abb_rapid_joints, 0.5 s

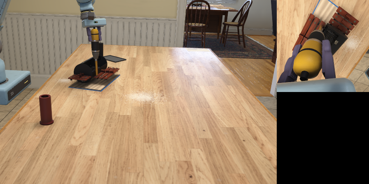R joints 6 20 12 100 -43 63 -120, 568 -24 219, 18 -26 -95, -85 -53 -2, 36. Torso joints 404. Base. Camera 832 -1459 488, -3 94 -34, 100 4 3
MoveAbsJ [6.1,20.0,12.3,99.6,-42.7,63.4,-119.8], vmax, fine, tool0;
g_MoveTo 35.7;
Set_torso [404.1];
Set_base [0.0,0.0,0.0];

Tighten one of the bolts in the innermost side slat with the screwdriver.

MoveAbsJ [6.5,20.6,12.4,99.4,-42.3,63.2,-120.2], vmax, fine, tool0;
g_MoveTo 0.1;
